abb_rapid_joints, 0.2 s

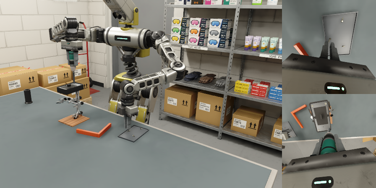R joints 93 28 -75 93 -87 106 -114, 453 -100 317, 1 -1 -100, 0 -100 1, 34. L joints 54 44 -71 85 -114 81 -163, 470 258 35, 0 0 -100, 37 93 0, 8. Torso joints 431. Base. Camera 1419 835 595, -83 -44 -33, -48 88 2
T_ROB_R: MoveAbsJ [92.9,27.7,-75.0,93.0,-87.1,106.1,-114.1], vmax, fine, tool0;
T_ROB_R: g_MoveTo 34.0;
T_ROB_L: MoveAbsJ [54.2,44.4,-71.1,84.7,-114.3,80.8,-163.3], vmax, fine, tool0;
T_ROB_L: g_MoveTo 7.7;
Set_torso [431.4];
Set_base [0.0,0.0,0.0];

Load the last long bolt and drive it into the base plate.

T_ROB_R: MoveAbsJ [92.5,27.8,-75.3,93.0,-87.3,105.8,-114.1], vmax, fine, tool0;
T_ROB_R: g_MoveTo 0.0;
T_ROB_L: MoveAbsJ [54.2,44.3,-71.1,84.5,-114.3,80.8,-163.4], vmax, fine, tool0;
T_ROB_L: g_MoveTo 8.8;
